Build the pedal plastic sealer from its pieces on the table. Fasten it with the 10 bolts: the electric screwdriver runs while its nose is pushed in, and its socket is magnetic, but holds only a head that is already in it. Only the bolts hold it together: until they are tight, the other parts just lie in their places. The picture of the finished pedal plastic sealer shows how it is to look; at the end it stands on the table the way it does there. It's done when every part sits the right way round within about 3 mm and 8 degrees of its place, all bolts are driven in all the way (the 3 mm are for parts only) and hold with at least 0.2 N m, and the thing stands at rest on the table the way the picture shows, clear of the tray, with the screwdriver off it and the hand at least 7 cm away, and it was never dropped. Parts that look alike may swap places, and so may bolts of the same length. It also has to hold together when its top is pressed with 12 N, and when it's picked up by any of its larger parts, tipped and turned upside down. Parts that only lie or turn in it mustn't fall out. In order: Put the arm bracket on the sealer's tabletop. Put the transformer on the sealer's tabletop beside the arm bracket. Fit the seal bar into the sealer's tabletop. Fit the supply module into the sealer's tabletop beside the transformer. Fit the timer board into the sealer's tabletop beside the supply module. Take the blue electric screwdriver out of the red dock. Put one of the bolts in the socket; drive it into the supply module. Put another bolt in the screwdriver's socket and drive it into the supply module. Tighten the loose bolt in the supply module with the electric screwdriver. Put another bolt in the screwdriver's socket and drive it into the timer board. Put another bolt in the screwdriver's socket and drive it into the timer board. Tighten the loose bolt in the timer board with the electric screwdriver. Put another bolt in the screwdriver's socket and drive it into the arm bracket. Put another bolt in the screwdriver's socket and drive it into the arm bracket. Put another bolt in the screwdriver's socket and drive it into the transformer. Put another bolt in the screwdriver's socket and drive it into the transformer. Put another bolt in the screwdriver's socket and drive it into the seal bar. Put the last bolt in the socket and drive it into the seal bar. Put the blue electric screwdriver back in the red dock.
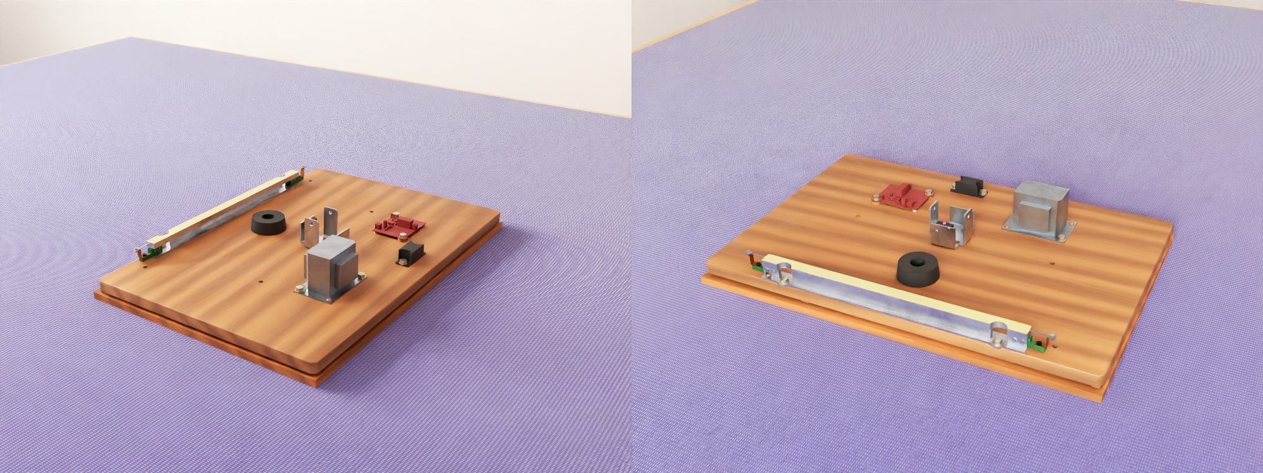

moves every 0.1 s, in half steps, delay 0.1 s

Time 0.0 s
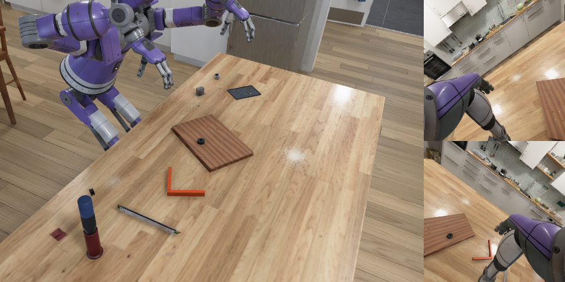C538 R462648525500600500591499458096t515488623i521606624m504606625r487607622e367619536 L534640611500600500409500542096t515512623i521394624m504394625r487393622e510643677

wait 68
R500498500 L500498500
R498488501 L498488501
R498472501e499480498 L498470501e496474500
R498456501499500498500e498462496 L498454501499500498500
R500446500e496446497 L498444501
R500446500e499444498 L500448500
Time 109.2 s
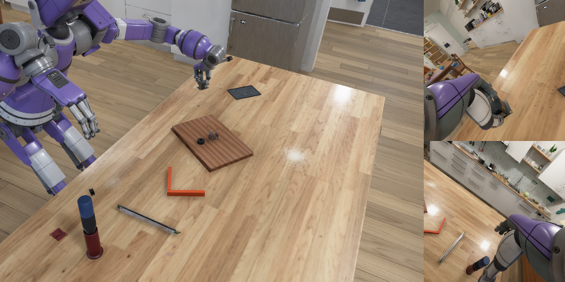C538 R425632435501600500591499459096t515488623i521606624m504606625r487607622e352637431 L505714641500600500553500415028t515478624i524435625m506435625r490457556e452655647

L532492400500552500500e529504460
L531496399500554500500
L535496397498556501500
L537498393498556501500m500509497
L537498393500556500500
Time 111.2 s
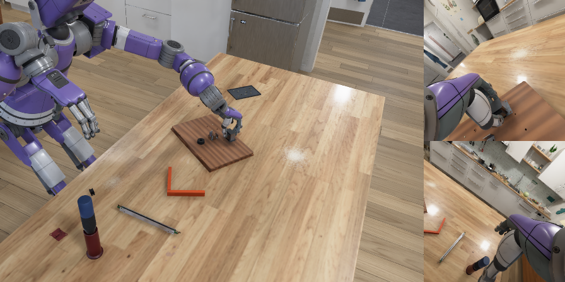C538 R425632435501600500591499459096t515488623i521606624m504606625r487607622e352636431 L535721552500600501416501445028t515478624i524435625m506435625r490457556e469661599

hold
hold
hold
hold
Lm500509497
hold
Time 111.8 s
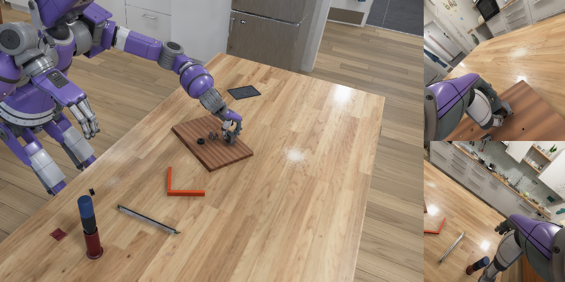C538 R425632435501600500591499459096t515488623i521606624m504606625r487607622e352636431 L535722552501600500416501445028t515478624i523435625m506435625r490457556e469661599

hold
Lt501480495
hold
hold
hold
hold
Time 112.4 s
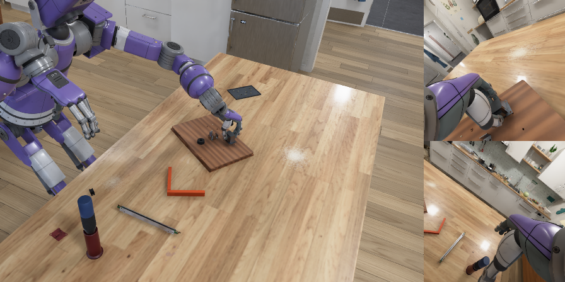C538 R425632435501600500591499459096t515488623i521606624m504606625r487607622e352636431 L535722552501600500416501445028t515478624i523435625m506435626r490457556e469661599

hold
hold
Lt502480495
hold
hold
Lm499510496
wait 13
Lt501480495
hold
hold
hold
hold
hold
hold
hold
hold
hold
hold
hold
L500500500
L499504498501502502500
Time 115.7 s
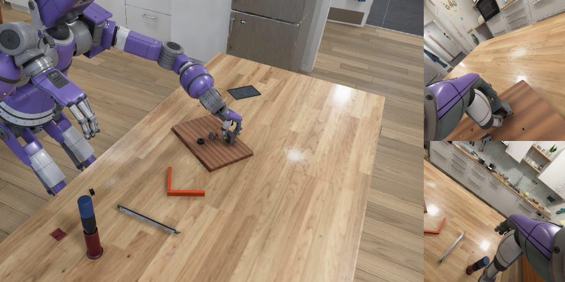C538 R425632435501600500591499459096t515488623i521606624m504606625r487607622e352636431 L535722552501600500416501445028t515478624i523435625m506435625r490457556e469661599

L501506497
L502510499
L501510502502498499500
L500510500
L499506498500500500500
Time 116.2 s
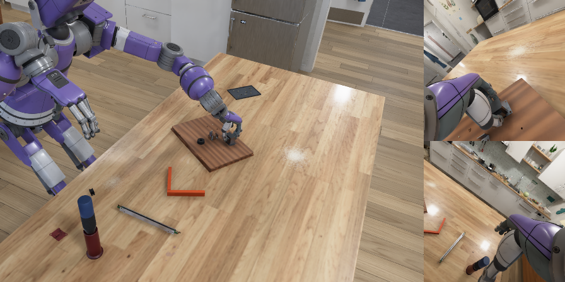C538 R425632435501600500591499459096t515488623i521606624m504606625r487607622e352636431 L535724552500600502416501445028t515478624i523435625m506435625r490457556e469662597

hold
L500500500
hold
hold
hold
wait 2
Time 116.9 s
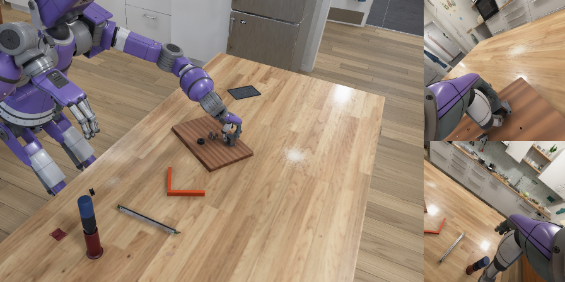C538 R425632435501600500591499459096t515488623i521606624m504606625r487607622e352636431 L535725552500600501416501446029t515478624i524435625m506435625r490457556e469662597

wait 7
L498500501t501490498i500505499m500505498
Lt500501500i500501500m500501500
Li500499500m500499500
Lt500501500i500498500m500499500
Lt500502500i500498500m500498500
Lt500503500i500498500m500498500
L500500500t500508500i500490500m500488499r500502504
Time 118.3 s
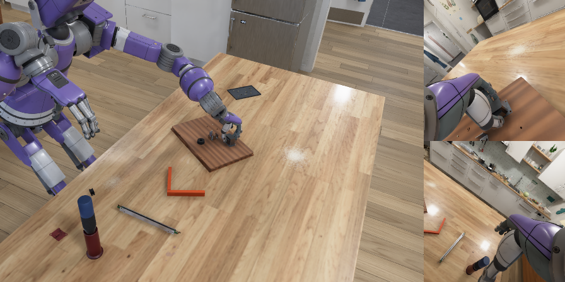C538 R425632435501600500591499459096t515488623i521606624m504606625r487607622e352636431 L535725552500600501416500446035t515481624i524432626m506432626r490457556e469663597

Lt500505500m500489499r500501505
Lt500502500m500492499r500501505
Lt500499500m500498500r500501505
Lr500501505
Lr500501504
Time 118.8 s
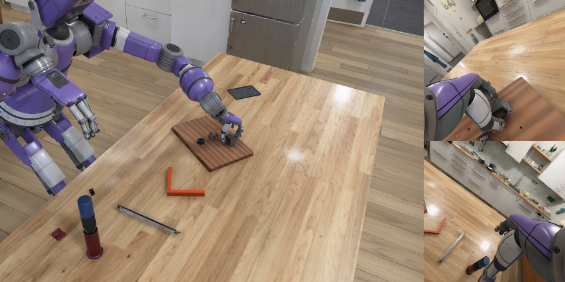C538 R425632435501600500591499459096t515488623i521606624m504606625r487607622e352636431 L535725552500600501416500446049t515485624i524422626m506421625r490459564e469663597

hold
L500496500
L500490500
L500480500
L500468500e506478508
L500454500
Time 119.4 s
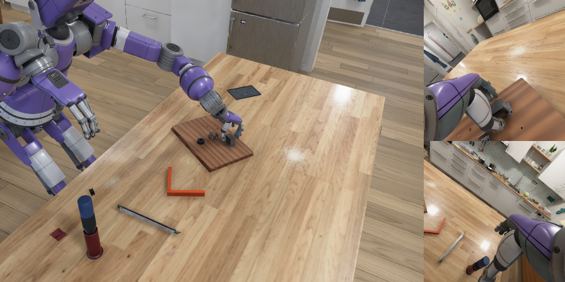C538 R425632435501600500591499459096t515488623i521606624m504606625r487607622e352636431 L535723552500600501416500446048t515485624i524422626m506421625r490459566e469660598

L501452502
L500460500
L499474498
L497490499
hold
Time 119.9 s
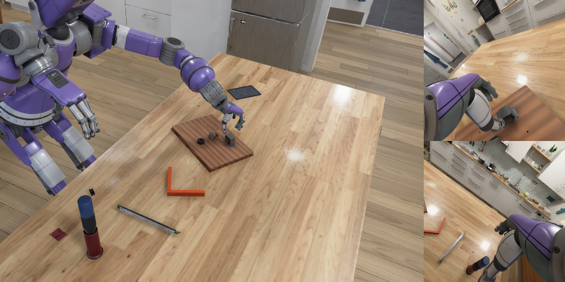C538 R425632435501600500591499459096t515488623i521606624m504606625r487607622e352636431 L535713552500600501416501446048t515485624i524422626m506421625r490459566e470656600

L501500502
hold
hold
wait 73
L499500498
L494500496500504504500
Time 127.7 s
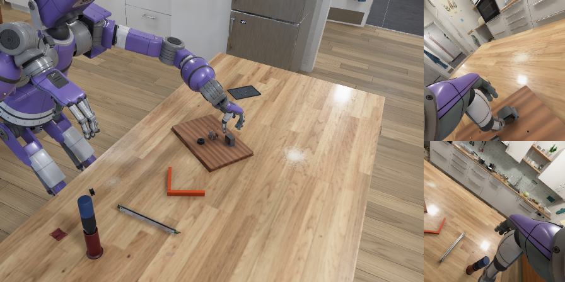C538 R425632435501600500591499459096t515488623i521606624m504606625r487607622e352636431 L535713552500600501416501445048t515485624i524422626m506421625r490459566e470656600

L483498493497510511500
L471494492490518516500e496510527
L462488492488528520500e493520539
L454476494485536523500e489522548
L450460499482544523500e487520554
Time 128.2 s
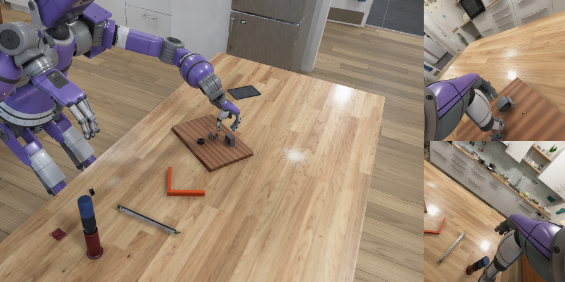C538 R425632435501600500591499459096t515488623i521606624m504606625r487607622e352636431 L526710550485599495408484463048t515485624i524422626m506421625r490459566e469659607

L452442507481548516500e482516561
L452428520480554510500e478516567
L454414533483558502500e477514570
L456404545486560494500e473512570
L457404551491556487500e473506566
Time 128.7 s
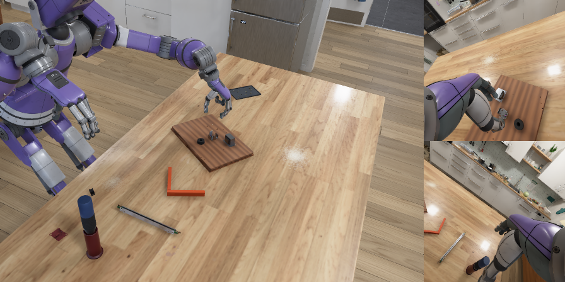C538 R425632435501600500591499459096t515488623i521606624m504606625r487607622e352636431 L514691556476597491403477513048t515485624i524422626m506421625r490459566e463663624

L459404557494552480500e471500562
L459416557500548478500e472498555
L462424553503544476500e473494548
L467440546506536477500e479494538
L475456535506526481500
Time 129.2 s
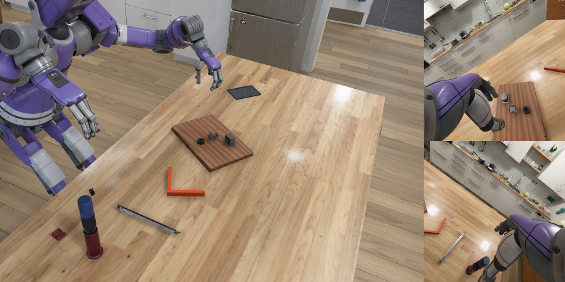C538 R425632435501600500591499459096t515488623i521606624m504606625r487607622e352636431 L505670570494600497414496551048t515485624i524422626m506421625r490459566e456663638

L482472523505516488500e490496516
L492484511504508494500
hold
hold
hold
hold
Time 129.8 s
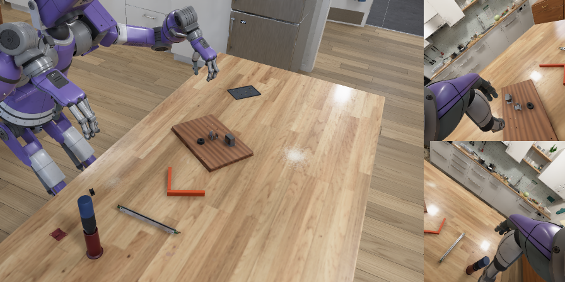C538 R425632435501600500591499459096t515488623i521606624m504606625r487607622e352636431 L503666573500600500418500557048t515485624i524422626m506421625r490459566e455662641

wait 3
B500501500
B500505500
L500500500 B500510500
B500517500
B499523499
B499527499
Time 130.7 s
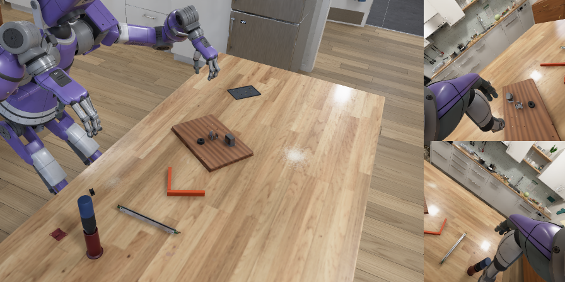C538 R427632439501600500591499459096t515488623i521606624m504606625r487607622e354636437 L505666577500600501418500557048t515485624i524422626m506421625r490459566e458662646

B499531499
B499534500
B499536500
B499538499
B500538499
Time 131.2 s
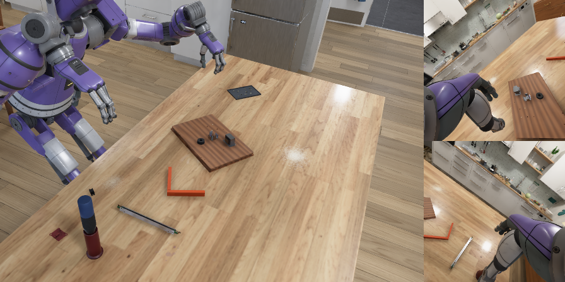C538 R434632455501600500591499458096t515488623i521606624m504606625r487607622e361636453 L511666593500600500418500557048t515485624i524422626m506421625r490459566e465662662

B500537499
B499535500
B499533500
B499528500
B499524499
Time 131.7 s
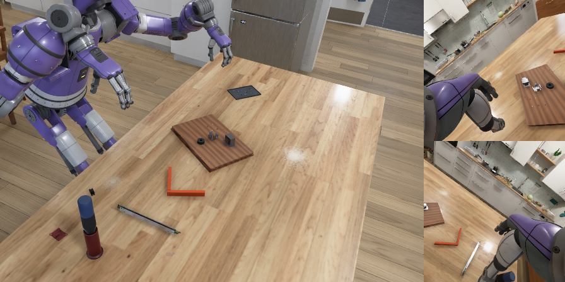C538 R441632472501600499591499458096t515488623i521606624m504606625r487607622e368636469 L519666609500600500418500558048t515485624i524422626m506421625r490459566e472662678

B500519499
B500513500
B500507500
hold
hold
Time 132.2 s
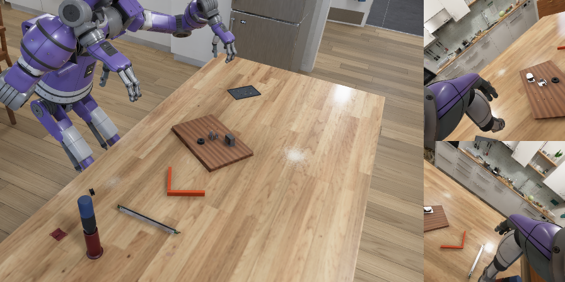C538 R444632478501600499591499458096t515488623i521606624m504606625r487607622e370636475 L522666616500600500418500558048t515485624i524422626m506421625r490459566e474662683

hold
hold
hold
hold
hold
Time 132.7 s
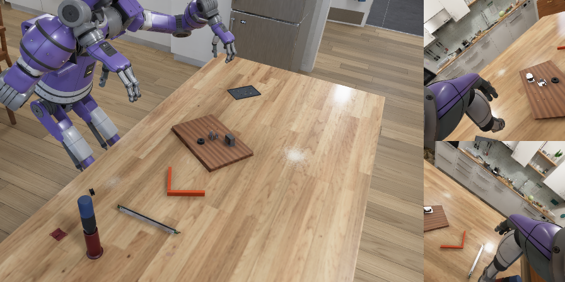C538 R443632478501600500591499458096t515488623i521606624m504606625r487607622e370636475 L522666615500600500418500558048t515485624i524422626m506421625r490459566e474662683

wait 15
Rm500497500
Ri498500500m500480498r500487501
Ri496500500m500453483r500460494
Ri495500500m502444459r502439468
Rm503461454r503449451
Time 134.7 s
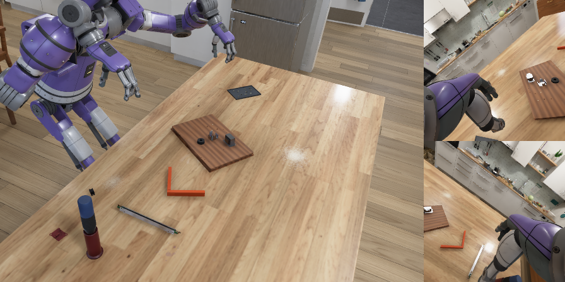C538 R443632478501600500591499458079t515488623i517606624m504559607r487564613e370636475 L522666615500600500418500558048t515485624i524422626m506421625r490459566e474662683

Ri498500500m502485467r503476453
hold
hold
hold
hold
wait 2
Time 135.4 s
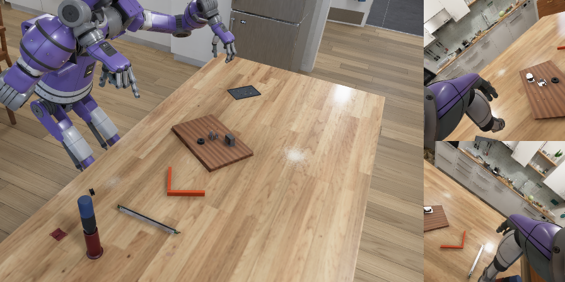C538 R443632478501600500591499458072t515488623i515605624m506544574r490540567e370636475 L522666615500600500418500558048t515485624i524422626m506421625r490459566e474662683

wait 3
Rt500501500i500499500
R501508497500504500500t500506502i500494502
R504520494500510500500t500511501i500489501
R506538490500518500500t500514500i500485498
R510556484500526500500t500511498i500488496
R515574477500536500500t500509493i500490489
R518588473500544500500t500511487i500489485
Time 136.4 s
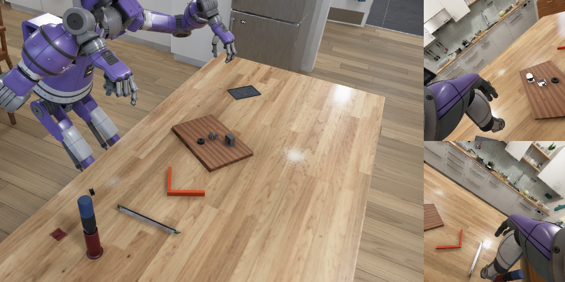C538 R445641475500600500583499445047t515504623i516587622m506544574r490540567e367639475 L522666616500600500418500558048t515485624i524422626m506421625r490459566e474662683

R519594470500548500500t501511485i501489487
R518600469500548500500t501511488i501490493
R516602469500548500500t501512494i501491498
R516602469498550501500t499503498i500499499r500500499
R518600473497550499500t500510497i501492497m500500497r500500497e525528501
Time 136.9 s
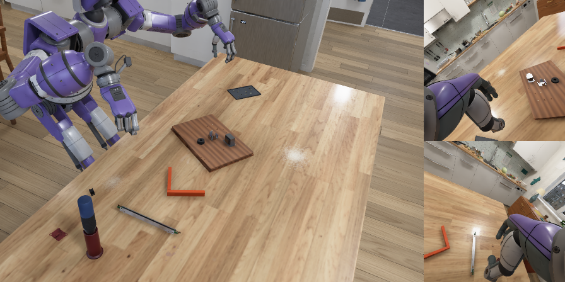C538 R449666467500600500553500415020t517522607i517570608m506544574r490540567e368647475 L522666615500600500418500558048t515485624i524422626m506421625r490459566e474662683

R519600475497548499500t501515495i502486494
R519600475496548500500t502519493i503483492m500500497r500500497
R519600475496550500500t502514495i502487495m500500497r500500497
R520598474496550500500t500490504i498510506m500500502r500500503
R522598473496550500500i497513506
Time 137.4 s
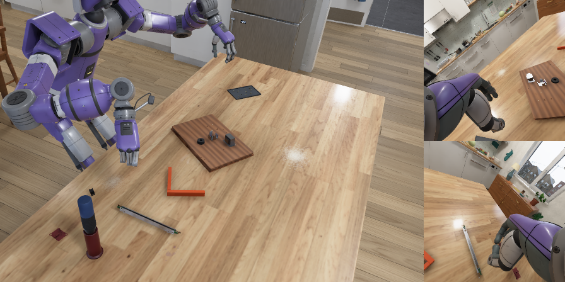C538 R454692460500600498512498401000t518540600i520554600m506544570r490540562e379657477 L522666615500600500418500558048t515485624i524422626m506421625r490459566e475662683

R521594471494548501500i498513506m500499503
R519598470494548501500m500500502
R515590472496544500500
R513576478496538500500e549528526
R511558483496528500500
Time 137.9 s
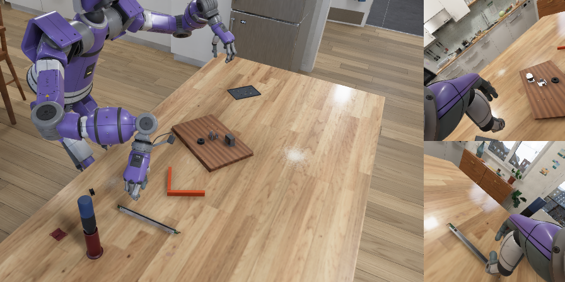C538 R459716453498600495471495405015t517525606i517569608m506543574r490540566e393668483 L522666615500600500418500558048t515485624i524422626m506421625r490459566e475662683

R510538488497520499500
R504524494
hold
R500502500
hold
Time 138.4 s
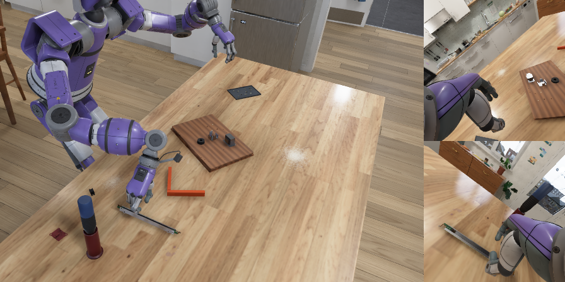C538 R460723451497600494459493409016t517525606i517569608m506543574r490540566e397670485 L522666615500600500418500558048t515485624i524422626m506421625r490459566e475662683

hold
hold
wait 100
R499508498500502500500
R495518496
R494534496
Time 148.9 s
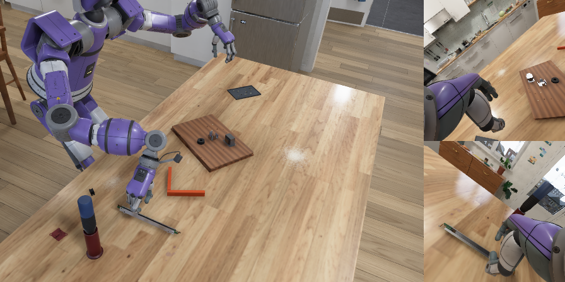C538 R460725450497600494459493409016t517525606i517569608m506543574r490540566e397671486 L522666616500600500418500558048t515485624i524422626m506421625r490459566e475662683

R493544495
R496546497498502501500
R498540496
R498530501
R498522501
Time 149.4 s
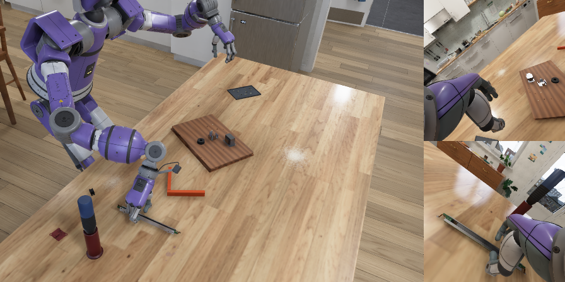C538 R459735450497600493458493410016t517525606i517569608m506543574r490540566e398675488 L522666615500600500418500558048t515485624i524422626m506421625r490459566e475662683

R500512500
R500506500
hold
R500502500
Rt500500501
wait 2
Rt500499501
hold
Rt500502501i500497500
Rt500505500i500495499
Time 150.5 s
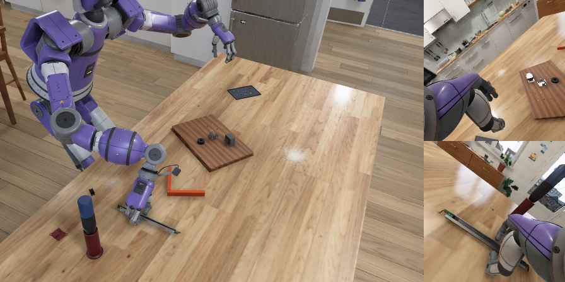C538 R459737450497600493458493410015t517526606i517569608m506543574r490540566e398675488 L522666616500600500418500558048t515485624i524422626m506421625r490459566e475662683

Ri500495500
Ri501495500
Ri501495500
Ri501495500
Rt500502500i500495500
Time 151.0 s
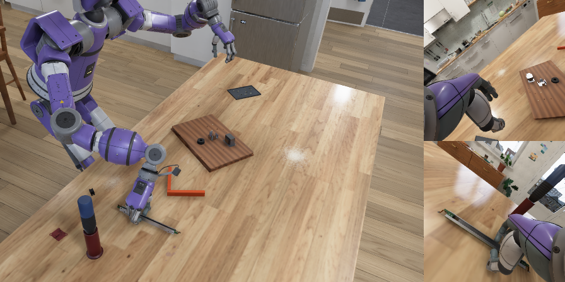C538 R459737450497600493458493410007t517530606i518561608m506543574r490540566e398675489 L522666616500600500418500558048t515485624i524422626m506421625r490459566e475662683

Rt501503500i499500500
Rt501500500i500498499
Rt501504498i501495497m500500498r500500498
Rt501507497i502491496m500500497r500500497
R500502500t501508496i502491495m500500497
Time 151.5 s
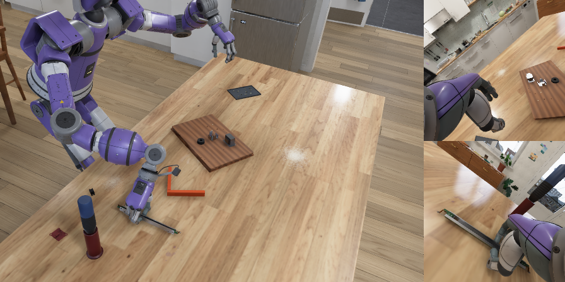C538 R459737450497600493458492410003t518533605i519558607m506543572r490540565e398675489 L522666615500600500418500558048t515485624i524422626m506421625r490459566e475662683

Rt501508497i502491496m500500497r500500497
Rt500508497m500500497r500500497
R502502499i501491496m500500497r500500497
R502504499m500500497r500500497
Rm500500497r500500497
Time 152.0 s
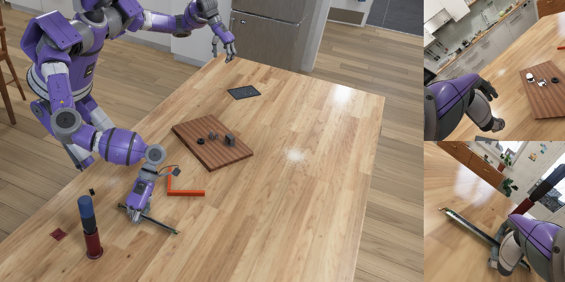C538 R459737450497600493458492410001t518534605i519557608m506543568r490540560e398675489 L522666616500600500418500558048t515485624i524422626m506421625r490459566e475662683

Rm500500497
R500502500m500500497r500501498
hold
Rm500501498r500501499
Rr500501499
Rm500501499
